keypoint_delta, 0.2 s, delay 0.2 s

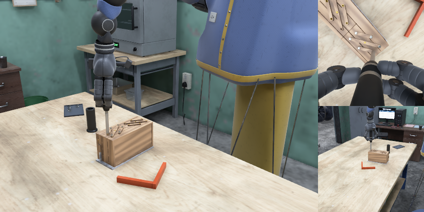R -178 365 948, -6 100 5, 6 5 -100, 16, tips 0 -24 158, 15 18 158, -15 11 159. Base. Camera 593, 0 37 93, 100 0 0

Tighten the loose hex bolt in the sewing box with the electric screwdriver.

R500504500501500486499499516t500512495i500486493m500496499
